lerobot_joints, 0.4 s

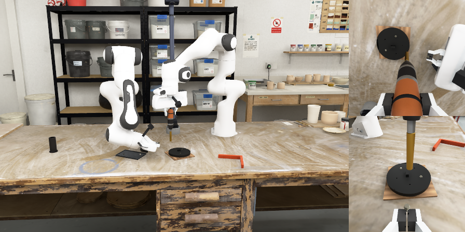R joints 16 32 -7 129 78 78 20, 472 -117 77, -29 90 -32, 95 30 -1, 2. L joints 23 8 24 121 -5 52 73, 453 -41 252, 0 1 -100, 41 -91 -1, 32. Camera 2013 -114 618, -97 6 -24, 6 100 0
{"right_j1.pos": 16.3, "right_j2.pos": 32.4, "right_j3.pos": -7.0, "right_j4.pos": 128.5, "right_j5.pos": 78.1, "right_j6.pos": 78.4, "right_j7.pos": 19.5, "right_grip.pos": 2, "left_j1.pos": 22.5, "left_j2.pos": 8.4, "left_j3.pos": 23.6, "left_j4.pos": 121.1, "left_j5.pos": -4.5, "left_j6.pos": 51.8, "left_j7.pos": 73.1, "left_grip.pos": 40}

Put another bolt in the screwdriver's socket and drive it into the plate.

{"right_j1.pos": 17.0, "right_j2.pos": 35.4, "right_j3.pos": -3.2, "right_j4.pos": 127.4, "right_j5.pos": 83.4, "right_j6.pos": 78.9, "right_j7.pos": 17.7, "right_grip.pos": 0, "left_j1.pos": 22.9, "left_j2.pos": 9.2, "left_j3.pos": 23.8, "left_j4.pos": 120.1, "left_j5.pos": -4.9, "left_j6.pos": 51.6, "left_j7.pos": 73.8, "left_grip.pos": 0}
